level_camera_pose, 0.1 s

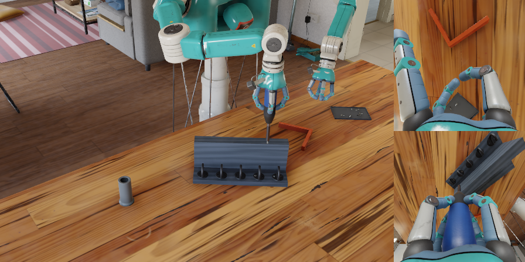R 217 654 1157, 3 100 5, 6 -5 100, 28, tips 0 -20 123, 20 0 123, 0 21 123, -21 0 122. L 475 839 1533, -19 91 -38, -96 -10 24, 4, tips 0 9 111, 96 0 108, 0 -9 111, -96 0 109. Base. Camera 1702, 0 54 84, 100 0 0
R554664539503600505506495600028t500500500i500500500m500500500r500500500 L619710633481591462404490524004t500500500i500500500m500500500r500500500 B500500500

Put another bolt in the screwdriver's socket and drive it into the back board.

R555671538501600500498500600013t501532477i459502465m502457465r540502468 L629713639486595472402491517005m500499500r499500500
